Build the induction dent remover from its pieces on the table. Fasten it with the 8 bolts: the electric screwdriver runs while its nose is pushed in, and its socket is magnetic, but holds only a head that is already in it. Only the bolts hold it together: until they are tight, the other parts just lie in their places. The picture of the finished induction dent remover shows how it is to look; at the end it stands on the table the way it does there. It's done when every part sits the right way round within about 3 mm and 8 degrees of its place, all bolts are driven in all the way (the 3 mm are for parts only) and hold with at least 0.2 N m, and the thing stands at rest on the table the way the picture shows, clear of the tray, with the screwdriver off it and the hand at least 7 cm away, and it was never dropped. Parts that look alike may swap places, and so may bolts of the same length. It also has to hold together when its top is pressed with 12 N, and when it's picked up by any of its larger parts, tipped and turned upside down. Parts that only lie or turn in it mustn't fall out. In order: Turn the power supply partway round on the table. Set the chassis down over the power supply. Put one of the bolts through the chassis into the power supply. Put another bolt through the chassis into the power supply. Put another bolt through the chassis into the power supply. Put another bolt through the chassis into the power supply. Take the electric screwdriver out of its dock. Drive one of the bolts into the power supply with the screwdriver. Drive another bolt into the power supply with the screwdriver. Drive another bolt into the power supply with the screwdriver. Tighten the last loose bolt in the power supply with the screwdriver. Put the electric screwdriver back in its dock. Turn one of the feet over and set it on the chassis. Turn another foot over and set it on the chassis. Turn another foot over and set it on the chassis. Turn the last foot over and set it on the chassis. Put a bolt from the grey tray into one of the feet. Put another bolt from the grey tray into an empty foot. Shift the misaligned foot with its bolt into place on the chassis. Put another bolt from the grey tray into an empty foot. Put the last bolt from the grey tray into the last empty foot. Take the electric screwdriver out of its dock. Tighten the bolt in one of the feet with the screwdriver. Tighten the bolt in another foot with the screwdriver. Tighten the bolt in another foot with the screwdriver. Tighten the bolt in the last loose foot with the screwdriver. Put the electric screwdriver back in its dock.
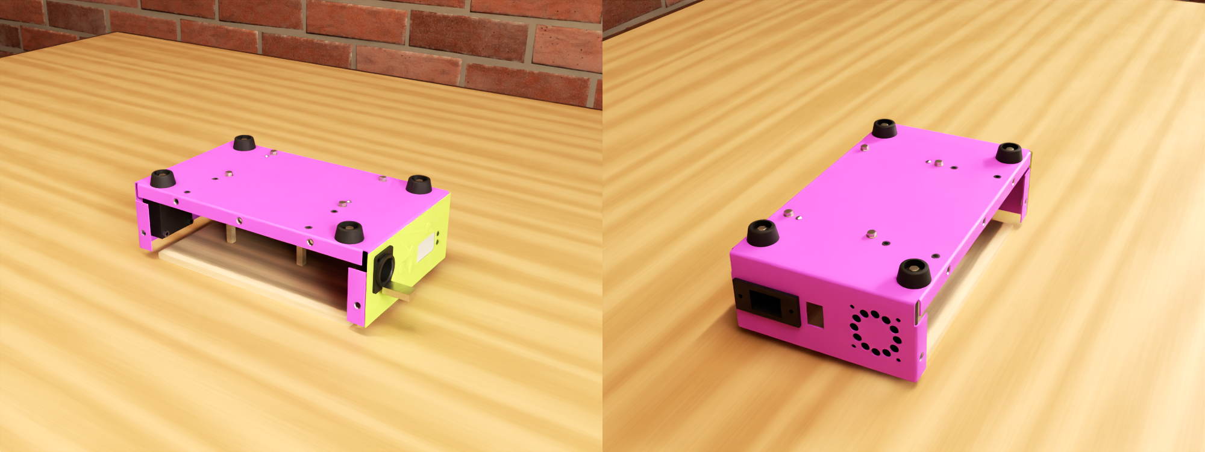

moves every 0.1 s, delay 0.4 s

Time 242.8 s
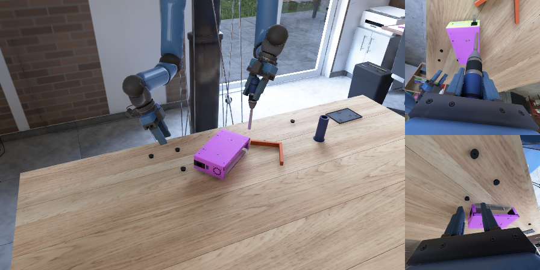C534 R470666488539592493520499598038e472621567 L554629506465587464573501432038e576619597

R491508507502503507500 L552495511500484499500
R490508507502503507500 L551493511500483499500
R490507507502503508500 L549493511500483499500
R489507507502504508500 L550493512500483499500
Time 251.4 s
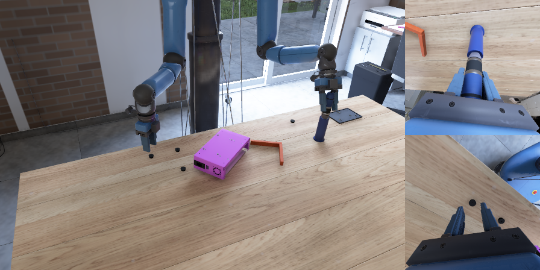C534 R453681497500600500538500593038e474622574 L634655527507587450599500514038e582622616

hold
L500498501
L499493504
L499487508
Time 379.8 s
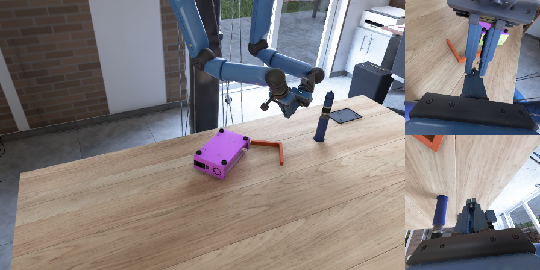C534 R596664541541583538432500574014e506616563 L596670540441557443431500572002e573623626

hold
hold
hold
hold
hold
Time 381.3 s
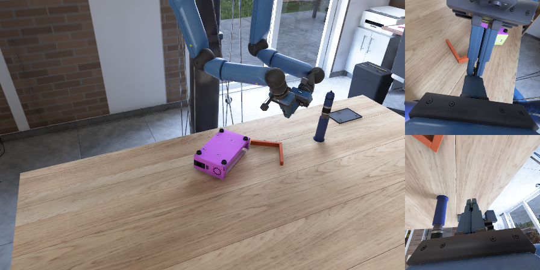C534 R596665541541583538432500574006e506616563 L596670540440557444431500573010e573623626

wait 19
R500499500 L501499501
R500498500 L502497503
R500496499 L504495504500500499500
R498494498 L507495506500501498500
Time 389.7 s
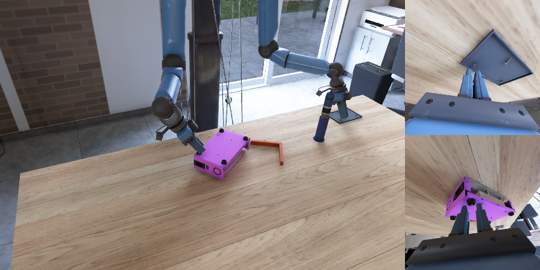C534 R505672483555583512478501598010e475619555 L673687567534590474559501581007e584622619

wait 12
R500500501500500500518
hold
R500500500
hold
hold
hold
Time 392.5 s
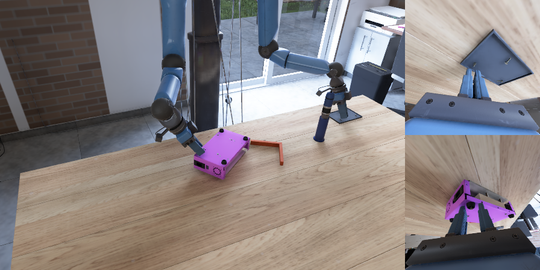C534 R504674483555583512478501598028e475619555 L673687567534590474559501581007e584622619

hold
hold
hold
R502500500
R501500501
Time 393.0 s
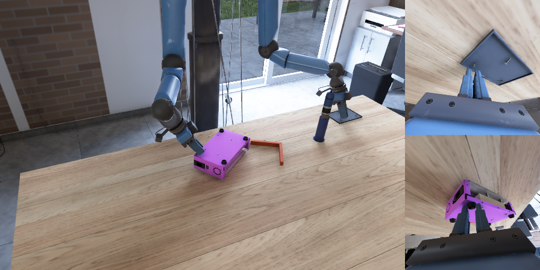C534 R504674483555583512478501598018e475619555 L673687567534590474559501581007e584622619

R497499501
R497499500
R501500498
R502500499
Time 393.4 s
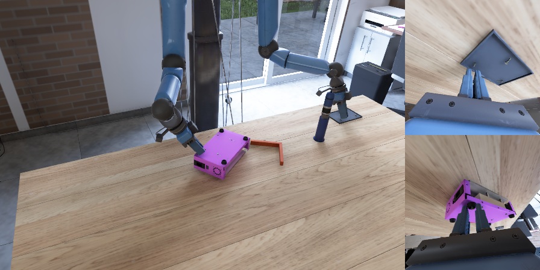C534 R504674483555583512478501598018e475619555 L673687567534590474559501581007e584622619

R501499502
R499499501
R498500499
R499500499
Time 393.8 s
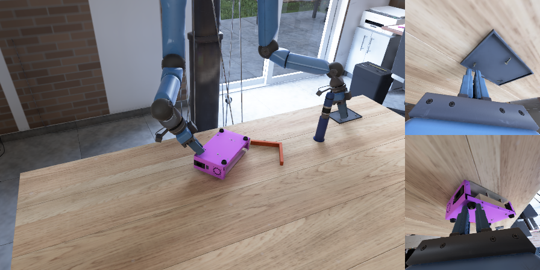C534 R504674483555583512478501598018e475618555 L673687567534590474559501581007e584622619

R502500499
R501500500
R499499501
hold
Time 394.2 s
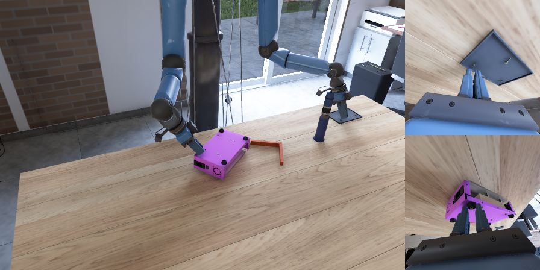C534 R504674483555582512478501598018e475618555 L673687567534590474559501581007e584622619

R500500500500500500515
R500500500500500500510
hold
hold
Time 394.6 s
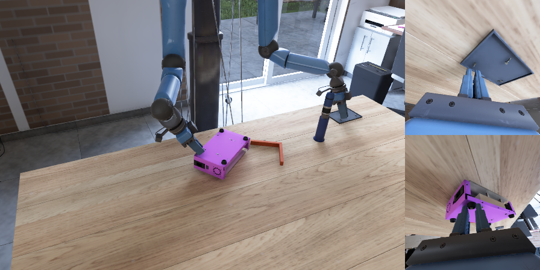C534 R504674483555583512478501598018e475619555 L673687567534590474559501581007e584622619

hold
hold
hold
R500496500
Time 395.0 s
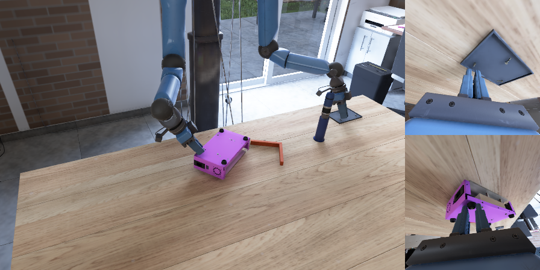C534 R504674483555583512478501598020e475618555 L673687567534590474559501581007e584622619

R501492500
R501494501
hold
hold
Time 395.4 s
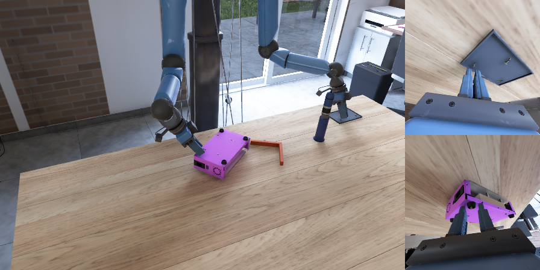C534 R504673483555583512478501598028e475619555 L673687567534590474559501581007e584622619

hold
hold
hold
hold
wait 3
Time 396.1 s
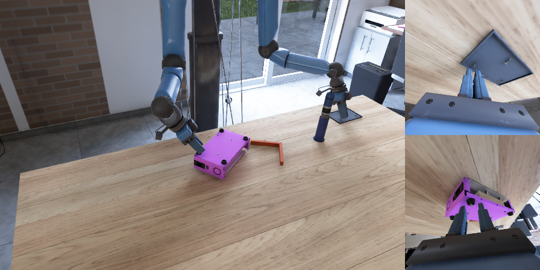C534 R504672483555583512478501598028e475619556 L673687567534590474559501581007e584622619

R499500500
R499502500
R499504500
R499504500
R499503500
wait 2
R500500501500500500472
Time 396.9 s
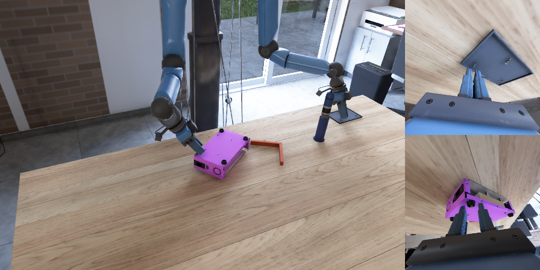C534 R504673483555583512478501598028e475619555 L673687567534590474559501581007e584622619

hold
hold
hold
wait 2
R502503500
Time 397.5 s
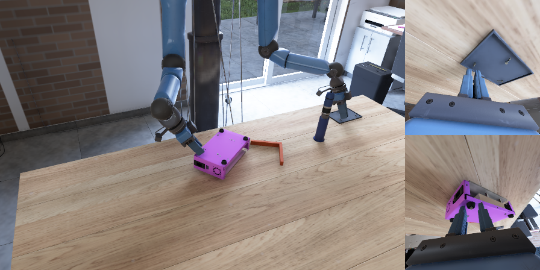C534 R503674483555583512478501598028e475619556 L673687567534590474559501581007e584622619

R505503499
R500500499
hold
hold
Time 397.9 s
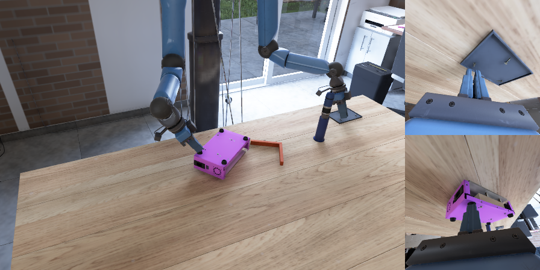C534 R503673483555583511478501598000e475619556 L673687567534590474559501581007e584622619

hold
hold
hold
R502501500
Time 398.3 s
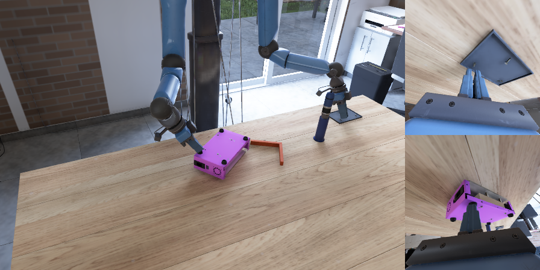C534 R503673483555583512478500598000e475619555 L674687567534590474559501581007e584622619

R505503500
R506505501
R502505502
R500505502
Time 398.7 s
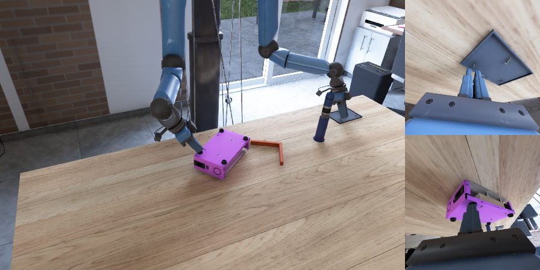C534 R503673483555583512478501598000e475618555 L673687567534590474559501581007e584622619

R500505500
R502505498
R502505500
R502505502
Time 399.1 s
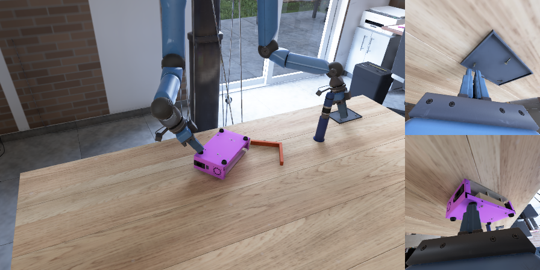C534 R504673483556582511478501598000e475618555 L673687567534590474559501581007e584622619

R501504501
hold
R502504500
R503505501
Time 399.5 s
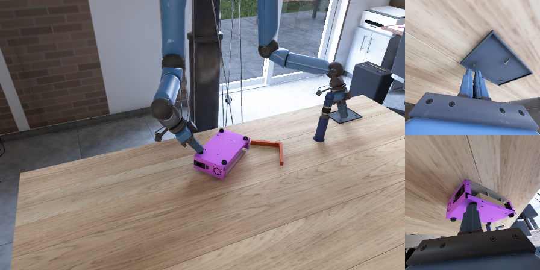C534 R504673483556582511478501598000e475618555 L673687567534590474559501581007e584622619

R502505502
R501505502
R501504501
R502504501500500500528
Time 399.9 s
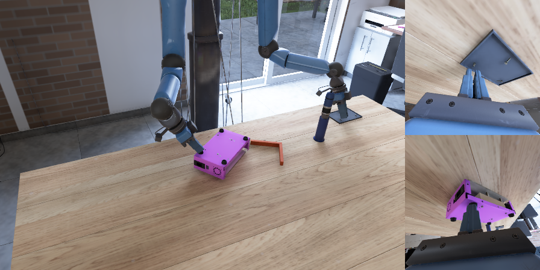C534 R504673483555582512478501598000e475618555 L673687567534590474559501581007e584622619

hold
hold
hold
R501504501
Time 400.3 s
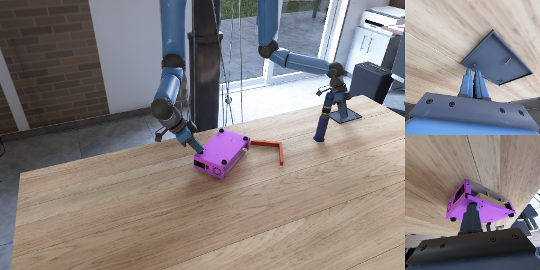C534 R504673483556582512478501598000e475618555 L673687567534590474559501581007e584622619

hold
R500497499
R500494500
R500492501
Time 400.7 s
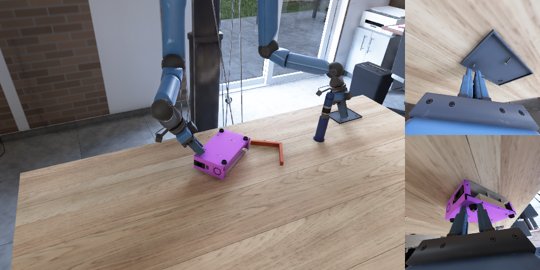C534 R504674483556582512478501598028e475619555 L674687567534590474559501581007e584622619

hold
hold
hold
hold
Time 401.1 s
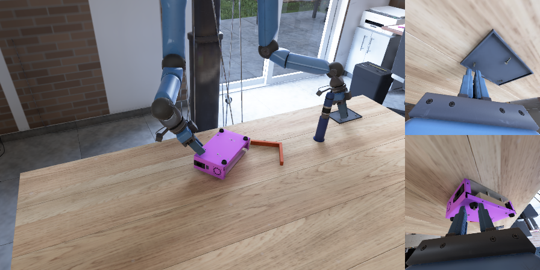C534 R504672483556582511478501598028e475619556 L673687567534590474559501581007e584622619

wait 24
L500502500
L500505500
L500507500
L500508500
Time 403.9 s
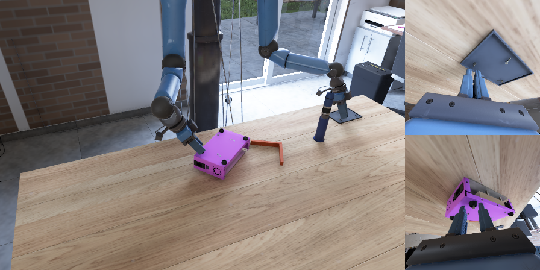C534 R504672483556582511478501598028e475619556 L673687567534590474559501581007e584622619

L501506500
L501504500
hold
hold
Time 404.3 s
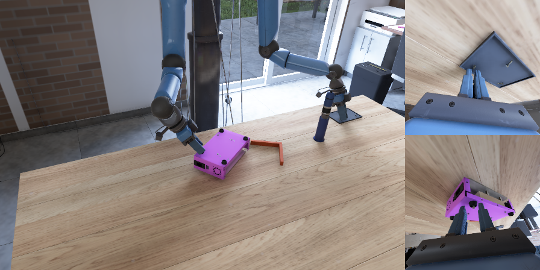C534 R504672483556582511478501598028e475619556 L673690567534590474559501581007e585622619

hold
hold
hold
L500501501500500500497
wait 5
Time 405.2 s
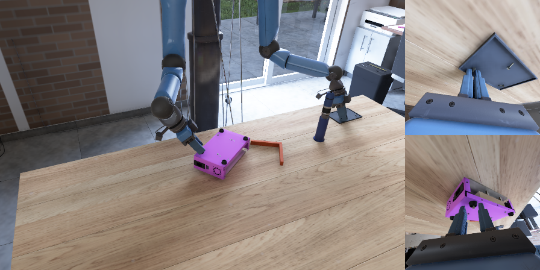C534 R504672483556582511478501598028e475619556 L674691567534590474559501581007e585622618

hold
hold
hold
hold
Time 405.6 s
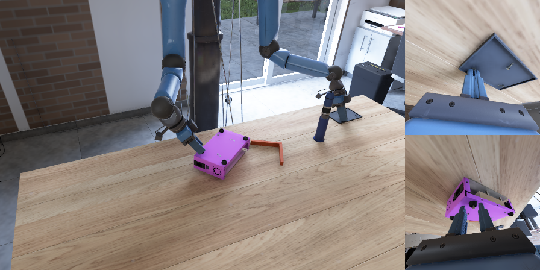C534 R504672483556582511478501598028e475619556 L674691567534590474559501581002e585622618

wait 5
R500498500 L499500500
R501496500 L499497499
R502494501 L500494499500500501500
R503492503501499500500 L498491498500499502500
R511491506501498500500 L491490497499496505500
R520491510500496500492 L483491495498493509500
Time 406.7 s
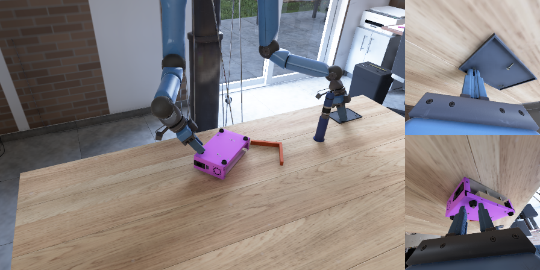C534 R504671483556582511478501598028e475619556 L674691567534590474559501581002e585622618

R530493517500494500500 L475493492497490514500
R538494522501493500486 L468495489497487518500
R541495524501493500500 L465496489497486519500
R542495525501493500500 L464496489497485520500
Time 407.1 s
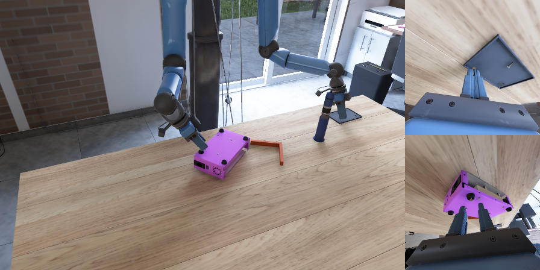C534 R509668486555582514475501597028e477619557 L670687566528593475554507584002e584622619

R544495524501492499500 L462496489497485521500
R544495523501492499500 L462494488497485520500
R544496524501493500500 L462493489498485520500
R542496525500493500500 L462492490498486521500
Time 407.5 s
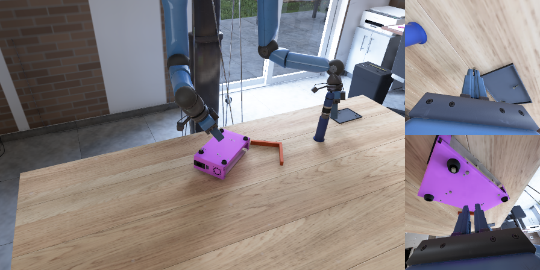C534 R525666495553583520466499594014e480620561 L657685561510596474534522592002e584622618

R541496526500493499500 L462492490498486521500
R541497527500493499500 L462493490498486521500
R542496526500493500500 L462492489499486521500
R542495525500493500500 L463491487500486521500
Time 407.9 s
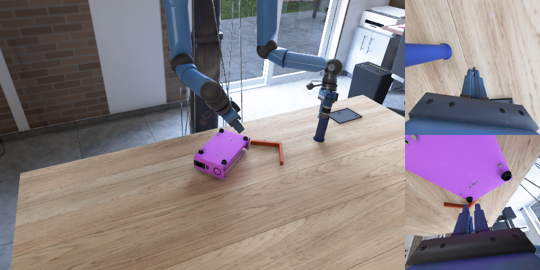C534 R546663508550582527454498589014e485620564 L638682555484594469500532595002e582622619

R543494526500494499500 L464491487500486521500
R543494529500494499500 L464490487499486522500
R543495528499494499500 L464489487499486522500
R543497526499494499500 L465488487500486521500
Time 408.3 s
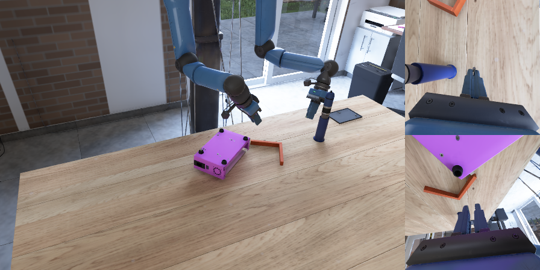C534 R565662520546583532444499583014e490620564 L622678550464585461469528591002e580623621

R540498524499495500500 L467488488500487520500
R536499522499495500500 L471489490500489519500
R526502516 L479492493500492514500
R516505510500498499500 L487494495500495509500
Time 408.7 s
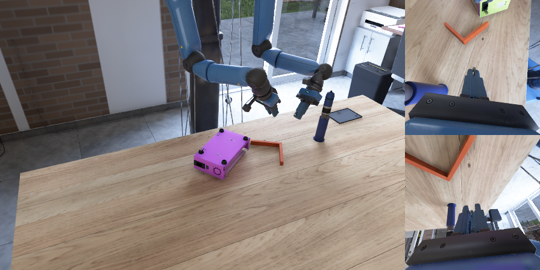C534 R582660531544583535438500578014e496619564 L608675545450572452446517582002e577623623

R507506504
R502504500 L498499499500499501500
R500502499
hold
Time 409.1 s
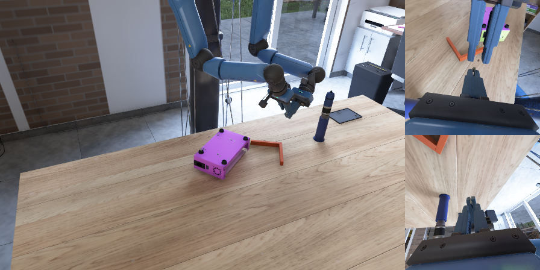C534 R595661540541583537433500574014e505616563 L597671541441559444432501573002e573623626

L500500501
hold
hold
hold
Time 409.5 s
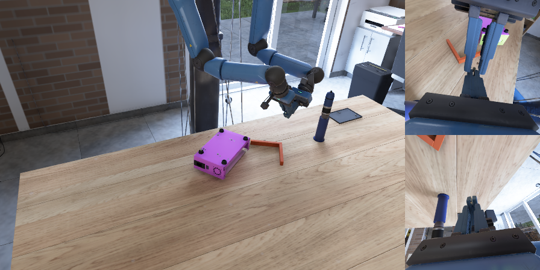C534 R596662541542583538432501574014e506616563 L596670540441558443431500572002e573623626

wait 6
R500501500
R500503501
R500504501
R500504501
R500503501
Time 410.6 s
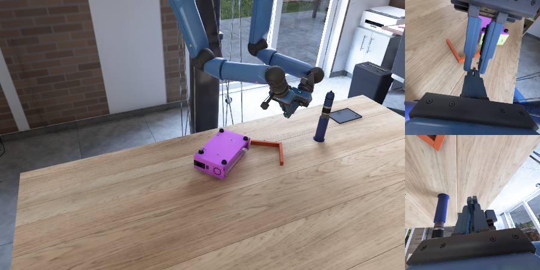C534 R596663541542583538432501574014e506616563 L596670540441558443431500572002e573623627

hold
hold
R500499500500500500486
hold
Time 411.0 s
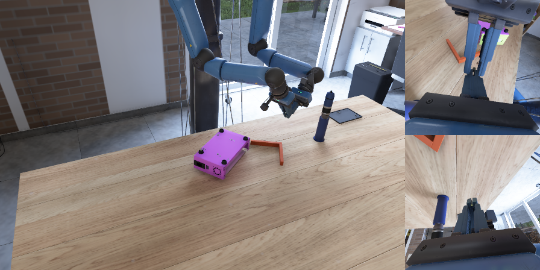C534 R597664541542583538432501574014e506616563 L596670540441558443431500572002e573623627

hold
hold
hold
hold
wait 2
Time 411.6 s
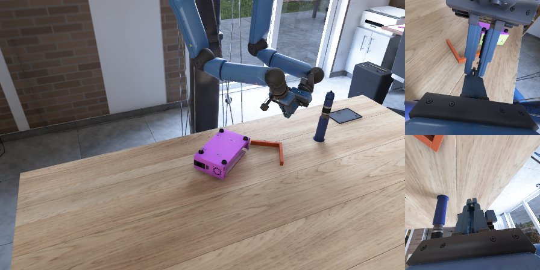C534 R596664541542583538432500574007e506616563 L596670540441558443431500572002e573623627

hold
hold
hold
hold
L500500500500500500520
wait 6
